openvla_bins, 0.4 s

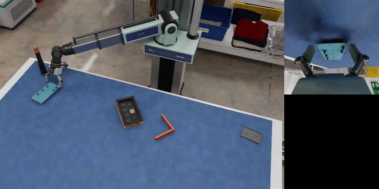R -593 -70 1878, -24 86 44, 85 41 -34, 96. Base. Camera 1390, 1 -66 -75

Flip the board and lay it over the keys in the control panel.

118 119 102 140 187 174 149 128 128 128
